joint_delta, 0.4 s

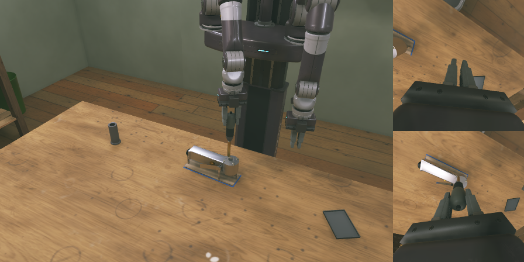R joints -34 42 35 68 0 33 1, 435 64 251, 1 1 -100, -55 84 0, 34. L joints 19 40 46 93 -4 2 4, 352 290 172, 0 0 -100, -32 95 0, 13. Torso joints 901. Base. Camera 1332 421 861, -72 -40 -56, -48 88 -1

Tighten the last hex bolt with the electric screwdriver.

R500477498513502509499466 L501497502502499498500500 B500500500
